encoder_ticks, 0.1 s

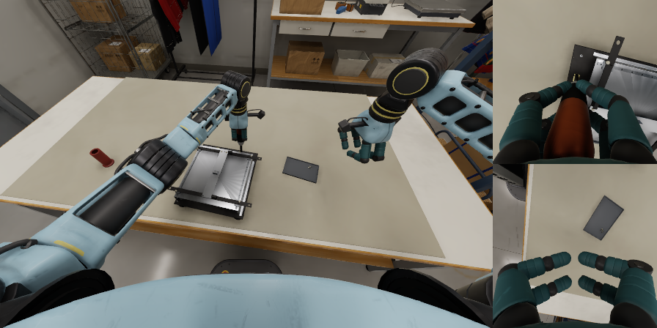R joints 73 70 -61 115 90 -104 34, 421 -301 254, 0 0 -100, 99 17 0, 8, tips 19 -12 109, 19 12 109, -19 12 109, -19 -12 109. L joints 65 -5 -45 46 38 -98 35, 593 24 142, 5 -2 -100, -100 0 -5, 4, tips 22 9 128, 19 -11 129, -19 -2 129, -19 8 130. Torso joints 694. Base. Head 0 55. Camera 125 -1 623, 57 0 -82, 0 -100 0
2875,2840,1358,3361,3072,861,2438,8,19,-12,109,19,12,109,-19,12,109,-19,-12,109,2786,1988,1542,2577,2477,934,2449,4,22,9,128,19,-11,129,-19,-2,129,-19,8,130,694,0,0,2048,2048,2675

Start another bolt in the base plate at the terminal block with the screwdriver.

2875,2840,1358,3360,3071,862,2438,8,19,-12,109,19,12,109,-19,12,109,-19,-12,110,2762,1967,1601,2574,2408,922,2428,0,19,-5,120,19,16,112,-19,24,109,-19,-24,109,694,0,0,2048,2047,2675
